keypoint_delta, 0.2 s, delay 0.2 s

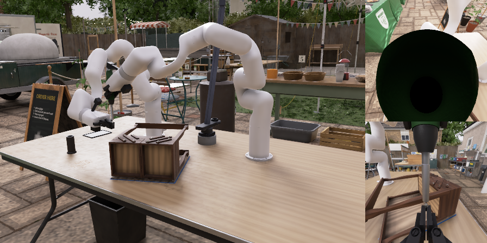R -345 365 1496, 79 12 -60, -60 0 -80, 2. L -320 219 1476, -58 62 52, 67 0 74, 29. Camera 544, -1 23 97, 100 3 0

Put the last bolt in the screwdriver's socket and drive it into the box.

R500500500497500496503500504 L500511500481500478520500522
